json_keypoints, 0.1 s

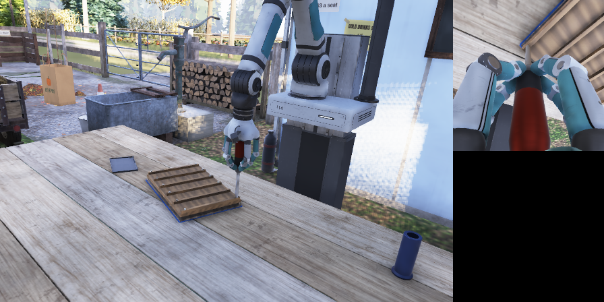R 468 1 909, 0 -1 -100, -48 -88 1, 19, tips 0 -19 145, 17 -6 145, 10 14 145, -10 13 145, -16 -6 145. Base. Camera 1223 552 1293, -73 -59 -34, -64 77 5
{"arm": {"points": [468.7, 2.9, 1029.0, 477.5, 18.2, 908.8, 458.8, -15.9, 909.3], "thumb": [0.0, -18.9, 145.1], "index": [17.1, -5.8, 145.0], "middle": [10.2, 13.7, 144.9], "ring": [-9.9, 12.9, 144.8], "little": [-16.1, -5.9, 145.4]}, "base": [0.0, 0.0, 0.000]}

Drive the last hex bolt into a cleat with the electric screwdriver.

{"arm": {"points": [468.0, 2.9, 1035.0, 473.1, 11.6, 914.9, 461.7, -9.1, 915.2], "thumb": [2.0, 4.5, 129.6], "index": [-14.0, 2.6, 121.1], "middle": [-5.6, -6.4, 127.0], "ring": [5.2, -12.6, 122.6], "little": [12.8, -1.9, 125.9]}, "base": [0.1, -0.1, 0.000]}
